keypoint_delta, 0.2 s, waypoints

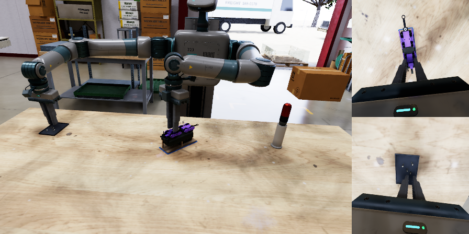R -571 498 935, 3 99 13, -98 0 21, 13. L 3 428 791, 2 100 -3, 63 -4 -78, 24. Base. Camera 527, 2 44 90, 100 -4 0

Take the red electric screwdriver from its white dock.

R500500500 L508479500500501500500501500 B500500500
